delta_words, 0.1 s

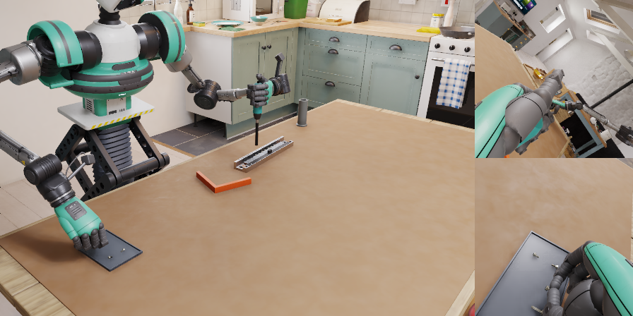R -335 634 899, 4 97 24, 77 12 -62, 0, tips 18 40 107, 19 52 108, 7 45 63, -10 43 56, -22 42 51. L 16 390 1442, -95 -4 -31, -31 2 95, 0, tips 65 -96 79, 22 -46 82, 5 -44 82, -12 -37 78, -29 -51 78. Base. Camera 658, 0 41 91, 100 -1 0

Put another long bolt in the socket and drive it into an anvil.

R right 0t502516490i504484486m500500500r500500500l500500500 L up 1 tipaway 0t500500500i500499498m500500497r500499496l500500499
